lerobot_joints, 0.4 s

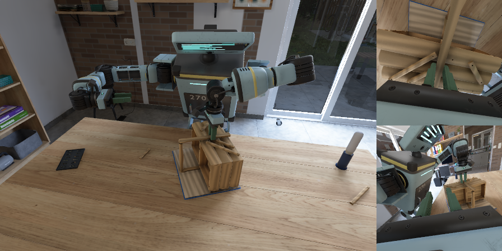R joints 120 80 -91 96 -1 94 88, 393 -323 1079, -34 94 -1, 94 34 0, 34. L joints 148 23 -109 111 112 -75 16, 430 65 953, -1 0 -100, -91 -42 1, 18. Torso joints 361. Base. Camera 1154 114 1468, -82 -18 -54, -21 98 0
{"right_j1.pos": 119.7, "right_j2.pos": 79.9, "right_j3.pos": -91.1, "right_j4.pos": 95.8, "right_j5.pos": -0.6, "right_j6.pos": 94.0, "right_j7.pos": 88.3, "right_grip.pos": 31, "left_j1.pos": 148.3, "left_j2.pos": 23.1, "left_j3.pos": -109.1, "left_j4.pos": 111.4, "left_j5.pos": 112.3, "left_j6.pos": -74.5, "left_j7.pos": 16.0, "left_grip.pos": 16, "t1.pos": 360.8, "forward.pos": 0.0, "left.pos": 0.0, "turn_left.pos": 0.0}

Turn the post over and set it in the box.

{"right_j1.pos": 119.7, "right_j2.pos": 79.9, "right_j3.pos": -91.0, "right_j4.pos": 95.9, "right_j5.pos": -0.5, "right_j6.pos": 94.0, "right_j7.pos": 88.2, "right_grip.pos": 31, "left_j1.pos": 148.1, "left_j2.pos": 22.6, "left_j3.pos": -109.8, "left_j4.pos": 112.2, "left_j5.pos": 111.8, "left_j6.pos": -73.4, "left_j7.pos": 16.9, "left_grip.pos": 12, "t1.pos": 360.5, "forward.pos": 0.0, "left.pos": 0.1, "turn_left.pos": 0.0}
